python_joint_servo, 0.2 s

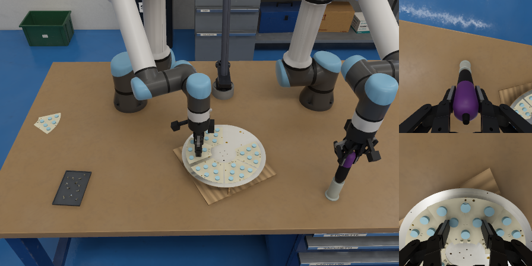R joints 23 7 124 131 90 -64, 418 -119 88, 1 0 -100, -100 5 -1, 57. L joints -7 6 105 111 90 3, 581 345 200, -1 0 -100, 17 -98 0, 35. Camera 1305 -138 1034, -71 2 -70, 2 100 0
right.servo_j([0.406, 0.121, 2.165, 2.288, 1.566, -1.120])
right.gripper.move(0.057)
left.servo_j([-0.116, 0.110, 1.836, 1.937, 1.565, 0.060])
left.gripper.move(0.035)

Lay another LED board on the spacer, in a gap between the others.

right.servo_j([0.408, 0.130, 2.167, 2.299, 1.566, -1.113])
right.gripper.move(0.047)
left.servo_j([-0.115, 0.111, 1.838, 1.940, 1.566, 0.061])
left.gripper.move(0.025)
